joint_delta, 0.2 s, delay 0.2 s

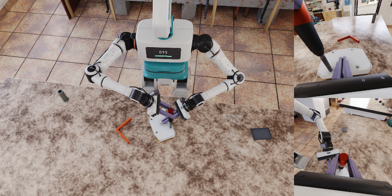R joints 92 30 -89 97 -64 51 -33, 457 74 1013, -3 72 -69, 100 3 0, 34. L joints 23 48 -52 119 -119 35 -16, 422 23 833, 36 -77 -52, -91 -42 0, 4. Torso joints 342. Base. Camera 1091 85 2176, -53 -12 -84, -11 99 -7

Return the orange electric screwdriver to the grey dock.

R522496515493514526511490 L500499498498497506502503 B500500500
